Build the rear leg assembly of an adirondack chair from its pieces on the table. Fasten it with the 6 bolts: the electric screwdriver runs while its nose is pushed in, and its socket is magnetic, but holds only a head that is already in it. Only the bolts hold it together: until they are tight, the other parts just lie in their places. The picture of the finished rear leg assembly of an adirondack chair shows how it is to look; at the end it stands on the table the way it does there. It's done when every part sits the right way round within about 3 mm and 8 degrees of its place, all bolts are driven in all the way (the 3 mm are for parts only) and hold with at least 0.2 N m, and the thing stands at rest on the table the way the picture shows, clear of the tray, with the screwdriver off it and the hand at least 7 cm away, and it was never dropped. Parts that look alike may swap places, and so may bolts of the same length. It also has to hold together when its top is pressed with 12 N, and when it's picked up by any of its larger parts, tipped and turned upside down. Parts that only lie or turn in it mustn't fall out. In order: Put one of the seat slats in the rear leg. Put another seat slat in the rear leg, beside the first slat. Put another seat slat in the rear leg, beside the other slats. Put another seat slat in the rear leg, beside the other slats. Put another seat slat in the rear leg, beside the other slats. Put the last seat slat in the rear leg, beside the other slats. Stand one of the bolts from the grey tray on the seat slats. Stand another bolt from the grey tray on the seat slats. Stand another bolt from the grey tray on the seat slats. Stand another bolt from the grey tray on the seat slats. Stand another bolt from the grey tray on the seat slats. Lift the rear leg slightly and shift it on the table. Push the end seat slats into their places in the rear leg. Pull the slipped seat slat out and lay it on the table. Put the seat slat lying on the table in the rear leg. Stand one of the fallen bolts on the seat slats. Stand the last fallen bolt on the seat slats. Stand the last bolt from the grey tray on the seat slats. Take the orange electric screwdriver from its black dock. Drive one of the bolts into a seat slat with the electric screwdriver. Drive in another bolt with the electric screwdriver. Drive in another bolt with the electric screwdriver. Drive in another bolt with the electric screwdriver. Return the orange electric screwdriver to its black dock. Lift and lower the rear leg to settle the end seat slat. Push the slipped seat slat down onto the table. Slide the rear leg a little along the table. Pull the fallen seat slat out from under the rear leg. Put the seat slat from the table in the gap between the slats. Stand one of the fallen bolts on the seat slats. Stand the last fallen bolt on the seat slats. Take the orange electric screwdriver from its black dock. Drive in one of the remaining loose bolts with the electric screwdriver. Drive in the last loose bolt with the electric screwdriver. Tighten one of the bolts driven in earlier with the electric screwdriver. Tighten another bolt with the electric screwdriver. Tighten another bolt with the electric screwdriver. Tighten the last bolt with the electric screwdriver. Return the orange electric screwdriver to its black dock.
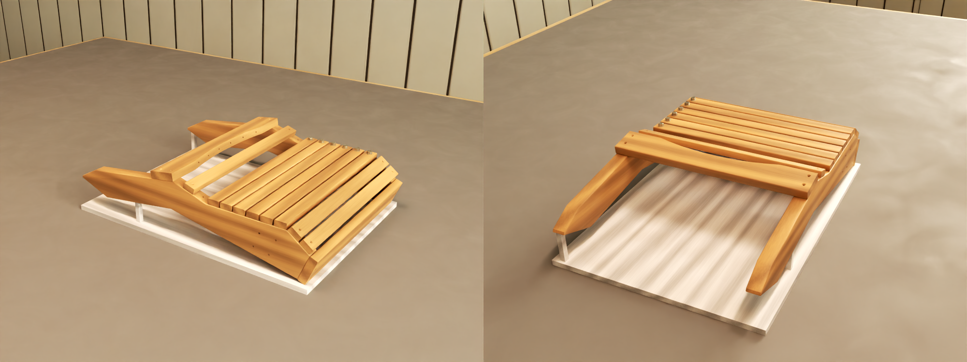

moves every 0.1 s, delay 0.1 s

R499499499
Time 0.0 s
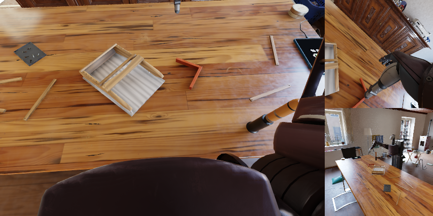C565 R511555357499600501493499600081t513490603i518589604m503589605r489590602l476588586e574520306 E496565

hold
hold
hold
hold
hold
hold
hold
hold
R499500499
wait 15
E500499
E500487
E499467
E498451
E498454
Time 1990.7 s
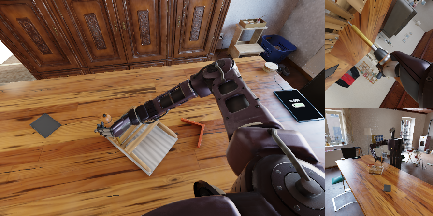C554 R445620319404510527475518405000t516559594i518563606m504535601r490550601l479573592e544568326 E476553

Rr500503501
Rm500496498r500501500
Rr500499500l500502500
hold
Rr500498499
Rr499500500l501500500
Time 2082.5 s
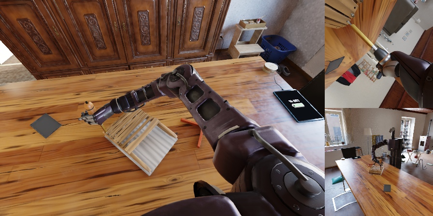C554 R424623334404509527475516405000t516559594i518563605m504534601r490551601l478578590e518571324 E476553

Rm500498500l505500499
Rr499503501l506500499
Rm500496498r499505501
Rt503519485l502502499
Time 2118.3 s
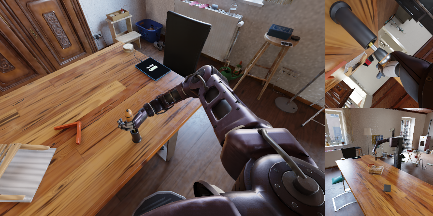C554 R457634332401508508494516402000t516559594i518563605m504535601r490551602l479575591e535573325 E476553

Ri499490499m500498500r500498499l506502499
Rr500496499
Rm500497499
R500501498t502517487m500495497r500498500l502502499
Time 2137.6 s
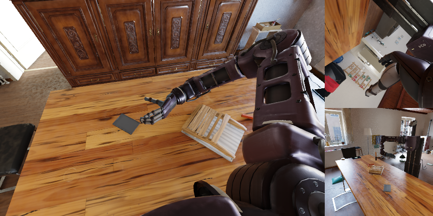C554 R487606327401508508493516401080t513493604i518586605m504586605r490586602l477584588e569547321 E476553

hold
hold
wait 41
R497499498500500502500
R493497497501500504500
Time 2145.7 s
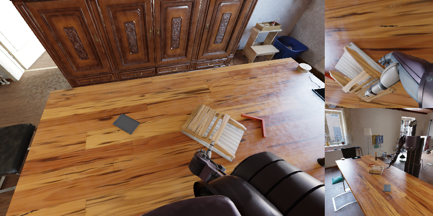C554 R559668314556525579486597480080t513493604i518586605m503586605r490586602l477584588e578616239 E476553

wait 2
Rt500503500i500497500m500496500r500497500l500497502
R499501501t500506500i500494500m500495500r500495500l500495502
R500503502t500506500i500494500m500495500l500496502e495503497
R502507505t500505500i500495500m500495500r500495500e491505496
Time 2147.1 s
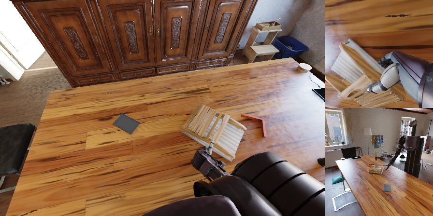C554 R564677320556525579486597480065t513501604i517578605m504578605r490578602l477579590e574619242 E476553

hold
Rl500501500
hold
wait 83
R500502501
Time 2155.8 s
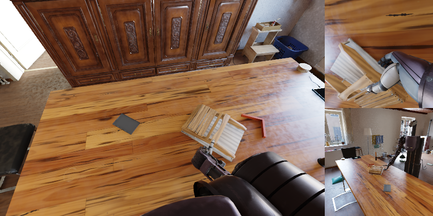C554 R564678321556525579486597479065t513501604i517578605m504578605r490578602l477578591e574619243 E476553

R501504503
R503506505501500500500
R503505505
R502504504
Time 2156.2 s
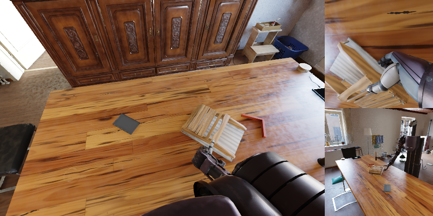C554 R565679322556525579486597480065t513501604i517578605m504578605r490578602l477578591e574619243 E476553

hold
hold
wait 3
R500500500
R501500502500501500500
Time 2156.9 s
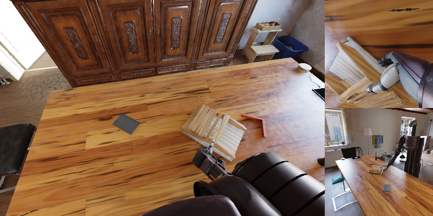C554 R566680323556525579486597480065t513501604i517578605m504578605r490578602l477578591e574619244 E476553

R502499504
R502499505
R502500505
R502501504
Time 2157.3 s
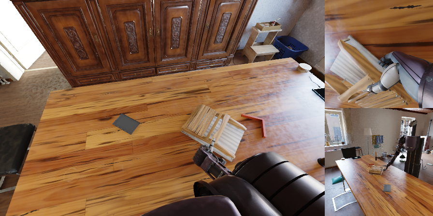C554 R567680324557525578485597480065t513501604i517578605m504578605r490578602l477578591e574619245 E476553

R502500504
R502500504
R502500504
R502500505e499500501
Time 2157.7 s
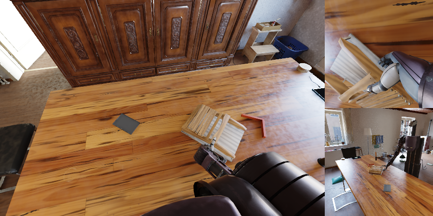C554 R568680326557525578485597480065t513501604i517578605m504578605r490578602l477578591e574619246 E476553

R502499505
R502499505
R502500504
R502500504
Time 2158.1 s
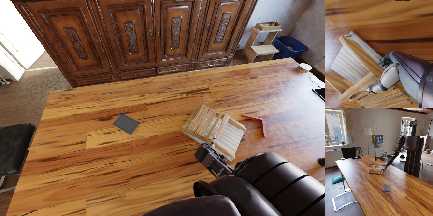C554 R569680328557525578485597480065t513501604i517578605m504578605r490578602l477578591e574619247 E476553

R502499503
R502499504
R502499504
R502500504
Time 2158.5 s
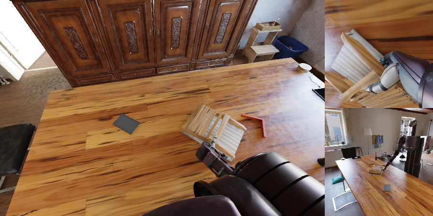C554 R570680329557525578485597480065t513501604i517578605m504578605r490578602l477578591e574619248 E476553

R502500504
R502500504
R502499505
hold
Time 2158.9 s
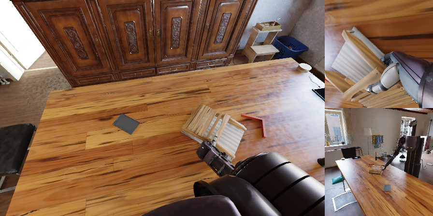C554 R571680331557525578485597480065t513501604i517578605m504578605r490578602l477579590e575619250 E476553

R501500503
R499500500
R499499500500500500500
hold
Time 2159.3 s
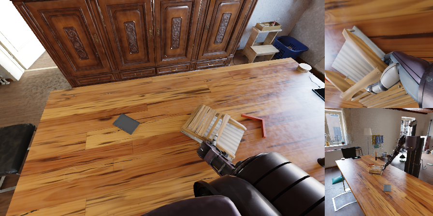C554 R572680331557525579485597480065t513501604i517578605m504578605r490578602l477580590e575619250 E476553

hold
hold
R499500500
hold
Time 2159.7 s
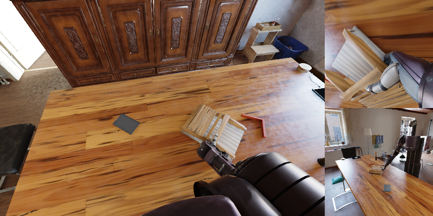C554 R572680331557525579485597480065t513501604i517578605m504578605r490578602l477579590e575618250 E476553

hold
hold
hold
hold
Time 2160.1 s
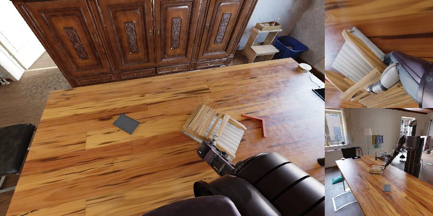C554 R572680331557525578485597480065t513501604i517578605m504578605r490578602l477579590e575619250 E476553

hold
hold
hold
hold
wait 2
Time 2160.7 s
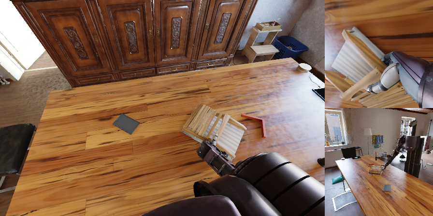C554 R572680331557525578485597480065t513501604i517578605m504578605r490578602l477579590e575619250 E476553

hold
hold
hold
hold
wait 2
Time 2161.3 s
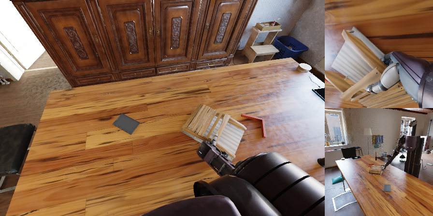C554 R572680331557525578485597480065t513501604i517578605m504578605r490578602l477579590e575618250 E476553

hold
hold
hold
hold
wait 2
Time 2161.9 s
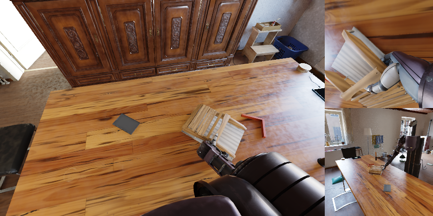C554 R572680331557525578485597480065t513501604i517578605m504578605r490578602l477579590e575619250 E476553

hold
hold
hold
hold
hold
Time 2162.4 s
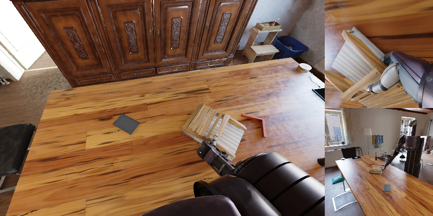C554 R572680331557525578485597480065t513501604i517578605m504578605r490578602l477579590e575619250 E476553

hold
hold
hold
hold
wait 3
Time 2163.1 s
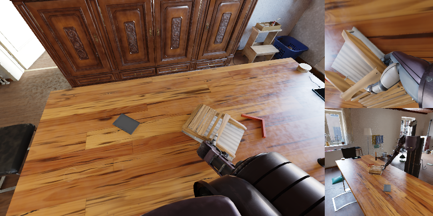C554 R572680331557525578485597480065t513501604i517578605m504578605r490578602l477579590e575618250 E476553

hold
hold
hold
hold
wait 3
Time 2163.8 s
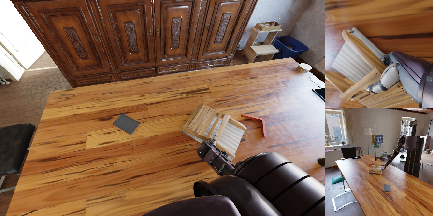C554 R572680331557525578485597480065t513501604i517578605m504578605r490578602l477579590e575619250 E476553

hold
hold
hold
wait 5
R499499500499500498500
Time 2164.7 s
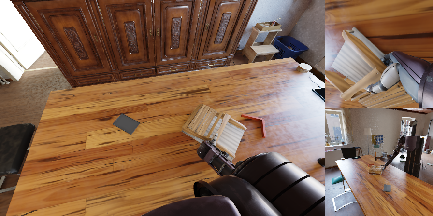C554 R572680331557525578485597480065t513501604i517578605m504578605r490578602l477579590e575618250 E476553

R498498500497500496500
R497497501496500494500
R497497502496500494500
R497497502496500494500
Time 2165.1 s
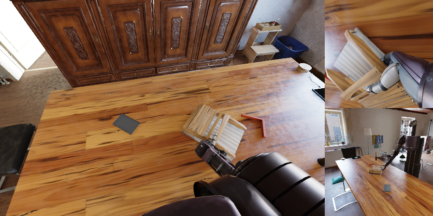C554 R571679331558525578491597476065t513501604i517578605m504578605r490578602l477579590e574619251 E476553

R497497501495500494500
R498496500496500495500
R499496500497500496500
R499495501
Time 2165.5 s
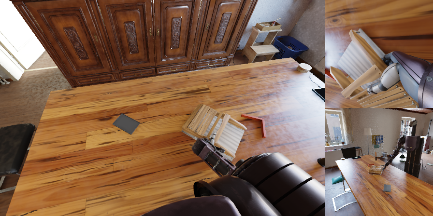C554 R571678331560525576497596471065t513501604i517579605m504578605r490578602l477579590e573620254 E476553

R499494501i501498501
R500493501
R501493501i500497501
R501493501i500496500
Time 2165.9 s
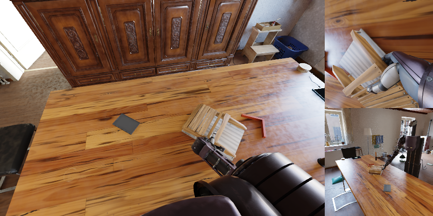C554 R571676332560525576499595470066t513501604i518580605m504578605r490578602l477579590e573620254 E476553

R500493502
R500493502i500496500
R500493502
R500493501
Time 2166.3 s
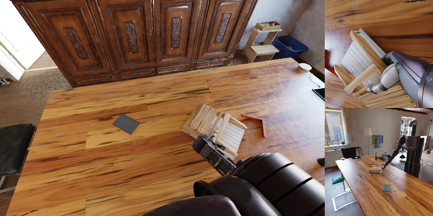C554 R571674332560525576499595470065t513501604i518578605m504578605r490579602l477579590e574619255 E476553

R500494501
R500494501
R500493501
R500493502
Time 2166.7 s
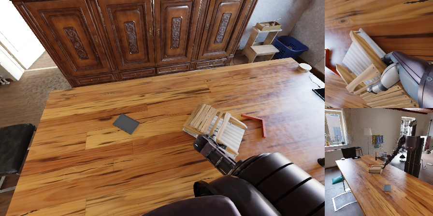C554 R571672333560525576499595470065t513501604i517578605m504578605r490579602l477579590e575618255 E476553

R500493502r500499500
R501493502i500498501
R501493502
R501494501
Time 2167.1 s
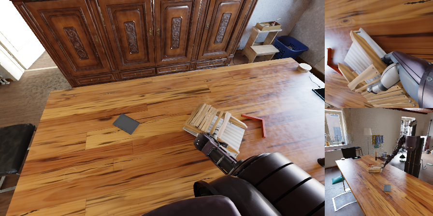C554 R572669334560525576499595470065t513501604i517579605m504578605r490579602l477579590e576618255 E476553

R500494501i501497500
R500496501i501496500
R500497501
hold
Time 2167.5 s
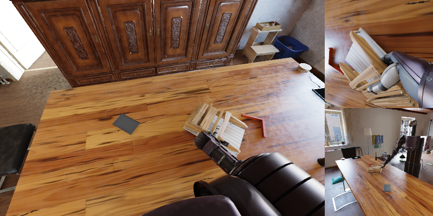C554 R572668334560525576499595470065t513501604i518578605m504578605r490578602l477579590e577617255 E476553

hold
Ri500497501
hold
hold
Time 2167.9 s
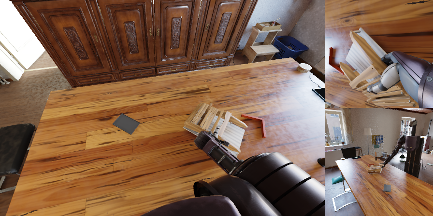C554 R572668334560525576499595470065t513501604i518578605m504578605r490578602l477579590e577617255 E476553

hold
hold
hold
Ri500497500
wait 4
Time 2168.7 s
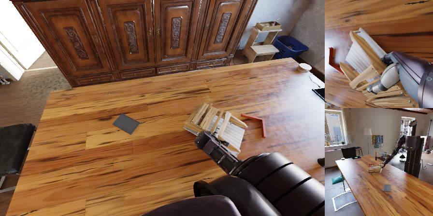C554 R572668334560525576499595470065t513501604i518578605m504578605r490578602l477579590e577617255 E476553

hold
Ri500497500
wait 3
Ri500498500
hold
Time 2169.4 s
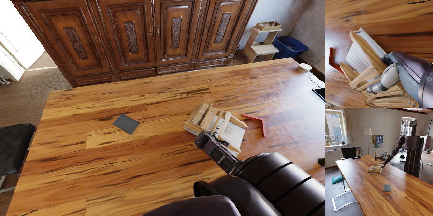C554 R572668334560525576499595470065t513501604i518577605m504578605r490578602l477579590e577617255 E476553

hold
hold
hold
Ri500497501
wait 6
Ri501497500
hold
hold
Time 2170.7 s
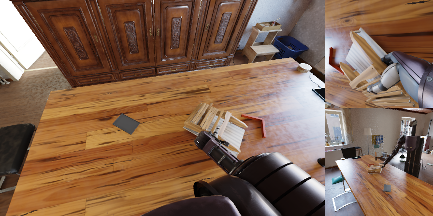C554 R572668334560525576499595470065t513501604i517578605m504578605r490578602l477579590e577617255 E476553

hold
hold
hold
hold
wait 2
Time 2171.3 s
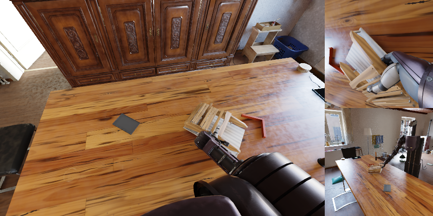C554 R572668334560525576499595470065t513501604i518578605m504578605r490578602l477579590e577617255 E476553

hold
Ri500497501
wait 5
Ri500496500
hold
